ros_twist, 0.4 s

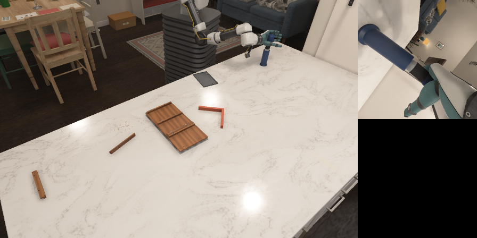R 675 -100 161, 94 34 -10, -34 94 -8, 96, tips 15 -12 123, 21 106 124, 4 106 125, -12 107 122, -28 104 102. Base. Camera 988 -1627 832, -43 61 -67, 82 57 -1

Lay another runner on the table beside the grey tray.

twist: {linear: {x: -0.056, y: -0.018, z: 0.005}, angular: {x: 0.00, y: 0.00, z: 0.00}}
gripper: {position: 0.096}
thumb: {thumb_x: 0.000, thumb_y: 0.000, thumb_z: 0.000}
index: {index_x: 0.000, index_y: 0.000, index_z: 0.000}
middle: {middle_x: 0.000, middle_y: 0.000, middle_z: 0.000}
ring: {ring_x: 0.000, ring_y: 0.000, ring_z: 0.000}
little: {little_x: 0.001, little_y: 0.000, little_z: 0.001}
cmd_vel: {linear: {x: 0.000, y: 0.000}, angular: {z: 0.000}}
